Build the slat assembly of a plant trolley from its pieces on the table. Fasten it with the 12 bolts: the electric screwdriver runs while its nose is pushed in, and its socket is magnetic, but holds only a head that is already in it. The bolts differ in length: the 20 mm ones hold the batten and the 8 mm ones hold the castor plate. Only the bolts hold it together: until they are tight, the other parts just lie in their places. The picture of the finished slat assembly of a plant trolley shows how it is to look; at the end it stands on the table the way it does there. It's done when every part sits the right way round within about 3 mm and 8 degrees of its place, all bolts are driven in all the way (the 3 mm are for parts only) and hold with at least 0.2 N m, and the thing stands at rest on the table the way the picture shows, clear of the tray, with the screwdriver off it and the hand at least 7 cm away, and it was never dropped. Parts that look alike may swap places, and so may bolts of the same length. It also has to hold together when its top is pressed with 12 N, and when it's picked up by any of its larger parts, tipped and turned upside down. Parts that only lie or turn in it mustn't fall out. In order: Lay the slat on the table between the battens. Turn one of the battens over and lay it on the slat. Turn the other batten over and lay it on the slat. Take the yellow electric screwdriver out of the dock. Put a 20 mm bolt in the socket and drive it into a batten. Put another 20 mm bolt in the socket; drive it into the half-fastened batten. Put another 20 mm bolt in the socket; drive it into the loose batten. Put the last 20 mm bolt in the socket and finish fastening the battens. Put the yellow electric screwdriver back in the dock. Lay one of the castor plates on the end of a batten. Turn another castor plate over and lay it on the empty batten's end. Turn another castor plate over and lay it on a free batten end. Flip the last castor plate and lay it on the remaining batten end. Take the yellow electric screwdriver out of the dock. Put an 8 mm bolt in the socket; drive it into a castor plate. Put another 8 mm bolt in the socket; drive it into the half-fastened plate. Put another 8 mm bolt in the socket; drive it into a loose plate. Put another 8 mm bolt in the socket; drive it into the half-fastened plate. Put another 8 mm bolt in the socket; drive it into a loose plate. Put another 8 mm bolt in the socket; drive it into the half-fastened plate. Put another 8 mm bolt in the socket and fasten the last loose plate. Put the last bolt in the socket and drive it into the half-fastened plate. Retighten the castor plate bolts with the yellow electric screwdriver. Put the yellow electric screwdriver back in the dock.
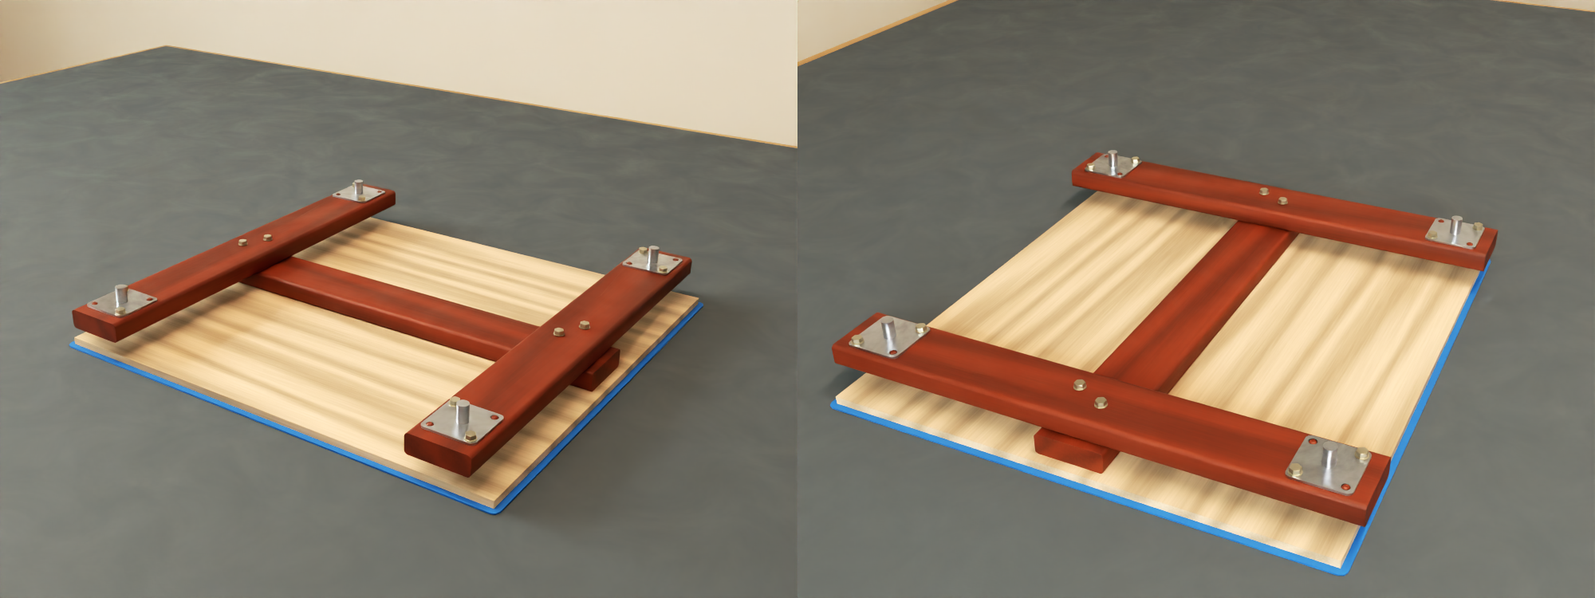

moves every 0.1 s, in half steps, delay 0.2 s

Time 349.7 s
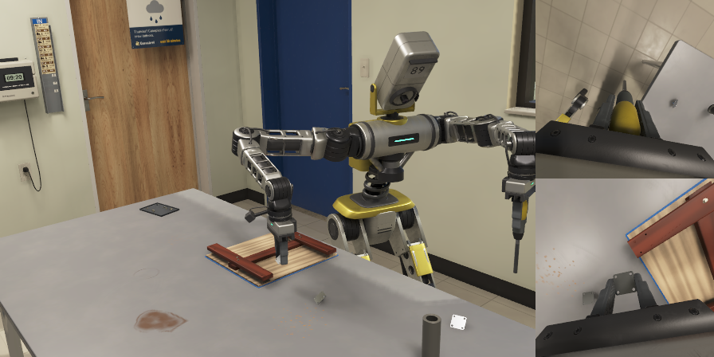C517 R495674615500600500474500597033e475600678 L650643580501600499432500426034e661596655

R489500515500504500500 L518488497494488499500e523452508 B515499420
R491500514 L560468481490466510500 B516499417
R497496512500502500500 L516546535523496498500 B516499415
R496498508501502502500 L471572558530518490500e444556508 B516499415
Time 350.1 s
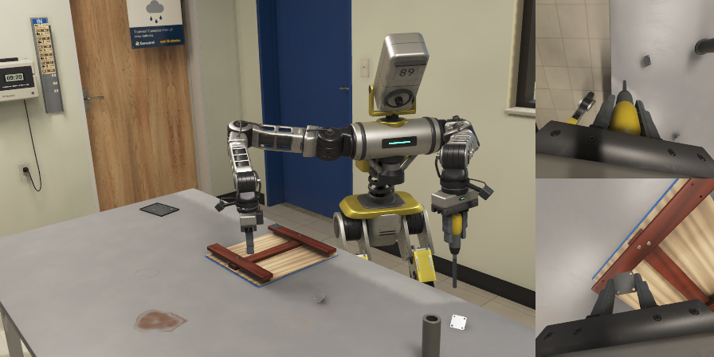C517 R473674638501600500500500600033e470598703 L607644569505600499410504456034e634597638

R492506506500502500500e502500506 L427498519495532496500e454506519 B516499414
R497500507 L471448481 B516499414
R502496503 B516499415
L502502496 B516499416
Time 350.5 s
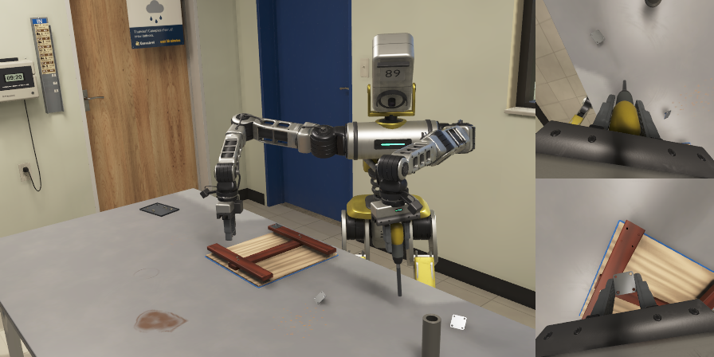C517 R457674667500600500526500596033e472597730 L566647569506600501401506491034e611599625

R500500493 L535542511517482490500 B516498418
R501500494 L542536507516480491500 B515499421
R500500490502498499500 L519516496506494495500 B514499424
R501500487 L507492490497500500500 B514499428
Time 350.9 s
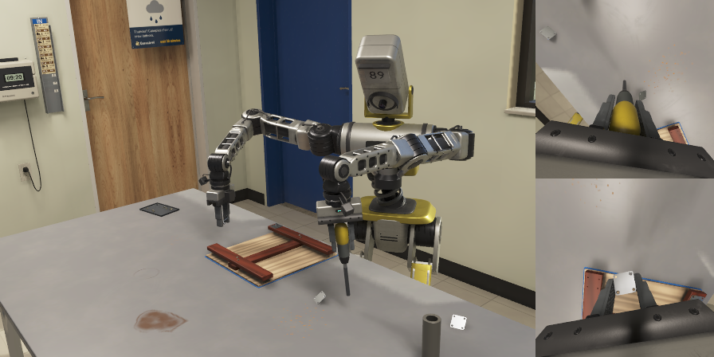C517 R450674695500600500549500587033e480598754 L536652575511599506401511509034e589598617

R498500487500496500500 L496492495496502501500 B513499432
R500500483 L503448433489480518500e524476472 B512499436
R499498481500496500500 L518430395487462527500 B511500441
R496498478500496500500 L524452418493470517500 B510500447
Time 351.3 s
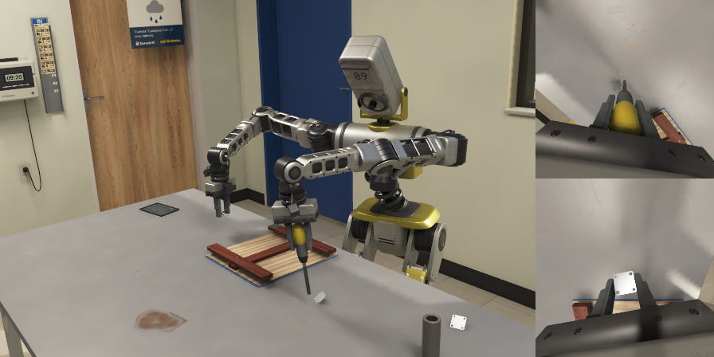C517 R449674718501600500565499576033e490599771 L508651582511599502405510528034e569600614

R496500474500494500500 L521490468498488504500e539484452 B509500453
R492502476500494500500 L517502490500496500500 B508499459
R491500474500494500500 L523498484500494500500 B507499466
R492498471501494502500 L526498478500494500500 B505500473
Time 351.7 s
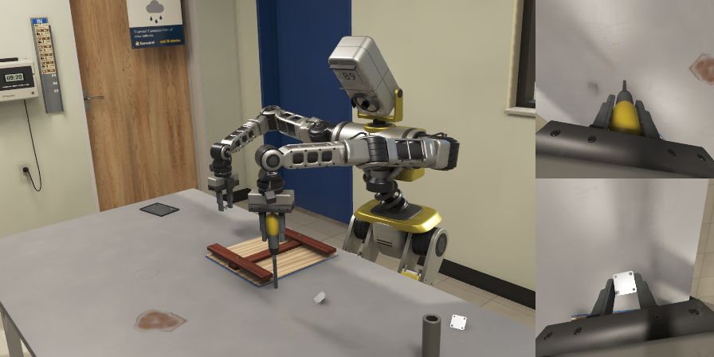C517 R450674732501600500573499568033e498600781 L491643579500600498403500526034e561594604

R492500469500494500500 L525498480501494502500 B504500480
R492500469500494500500 L526498478503494500500e527502466 B502500487
R490500470500494500500 L526498478502494499500 B501500494
R490498470500494500500 L526498478500494500500
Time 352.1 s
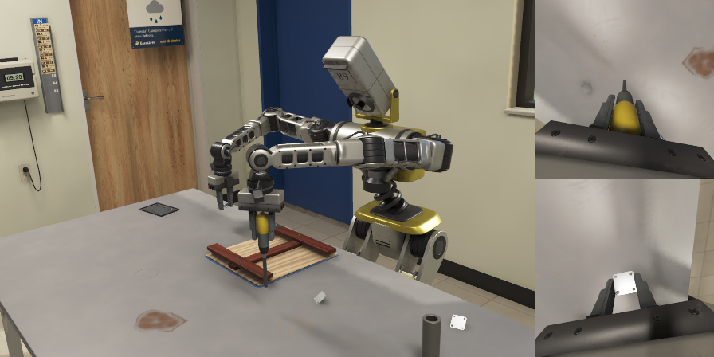C517 R450674735501600500575499566033e499602784 L487643580499600498404500528034e558592597

R494498475498496501500 L521496482500494500500
R495500484500496500500 L513498488
R497500492500498500500
hold
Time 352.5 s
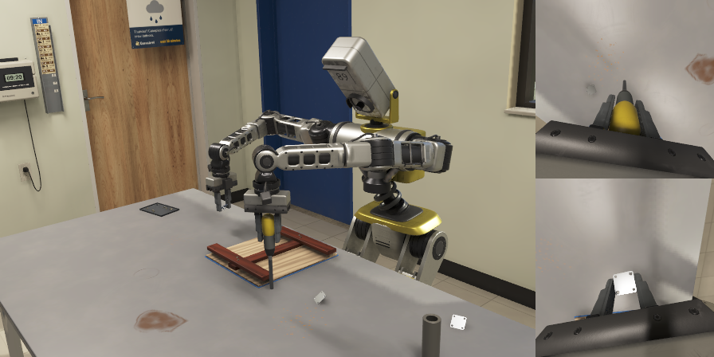C517 R448674730500600500573500568033e496605782 L491643577500600499403500525034e562592591

hold
hold
R500500500 L502498499
hold
L502498499498498501500
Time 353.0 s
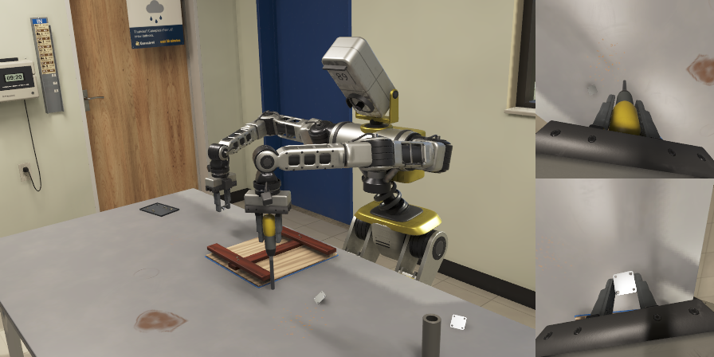C517 R448674729501600500573500568033e495605782 L491643576500600499403500525034e562592590

L498498501500500500500
hold
hold
L508498497
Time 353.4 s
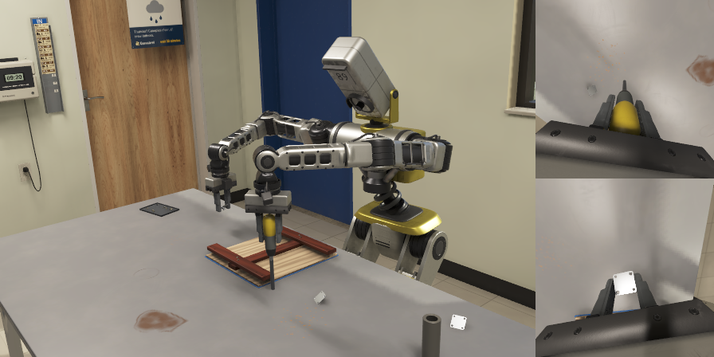C517 R448674729501600500573500568033e495605782 L491643576500600499403500525034e562592590

L517496490
L534492478
L555486467
L570482457
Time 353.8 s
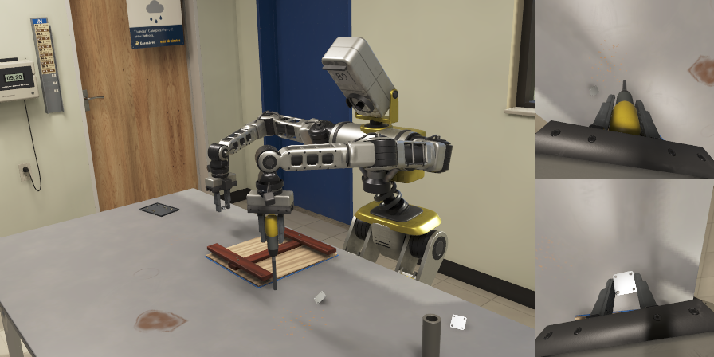C517 R448674729501600500573500568033e495605782 L493643575500600499403500525034e564592589

L578482451
L580482450502502499500
L580484450
L581484448
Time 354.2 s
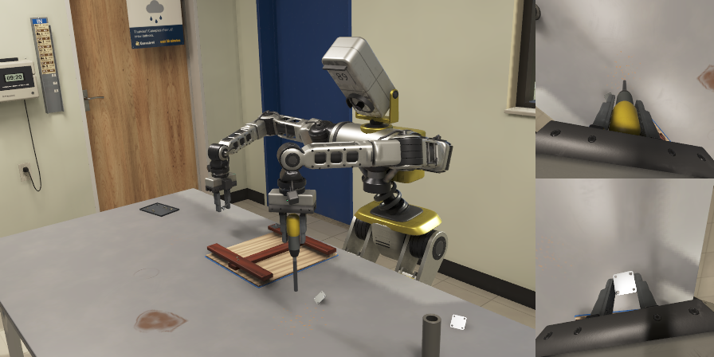C517 R448674729501600500573500568033e495605782 L508639565500600499403500525034e578589579

L583484447
L583484444500502500500
L583482444
L583482447
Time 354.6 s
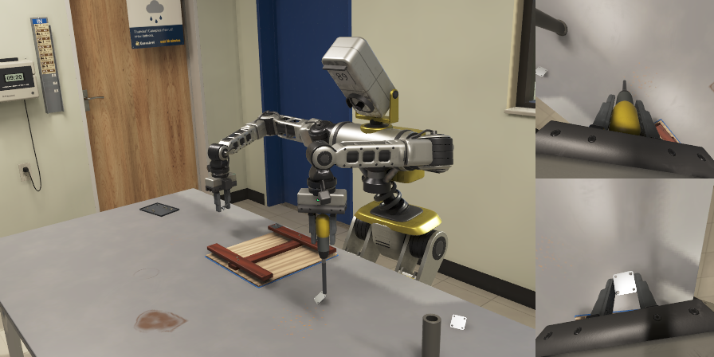C517 R448674729501600500573500568033e495605782 L523637556500600499403500526034e594588572

L581482448
L580480450
L580480450e556496499
L581480448
